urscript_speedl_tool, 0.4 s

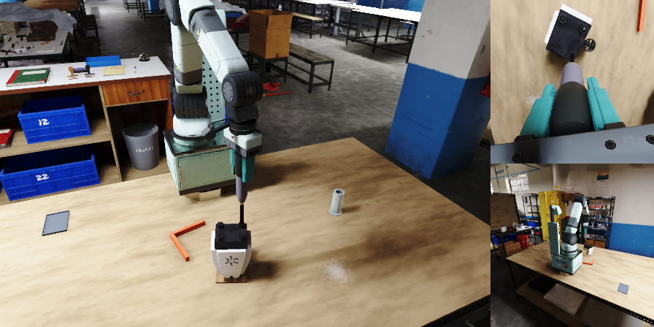R -3 458 716, 0 100 0, -61 0 80, 37. Camera 797, 1 52 86, 100 -1 0

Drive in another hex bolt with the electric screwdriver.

speedl(in_tool([0.000, -0.002, 0.002, 0.00, 0.00, 0.00]), a=5)
rq_move(254)
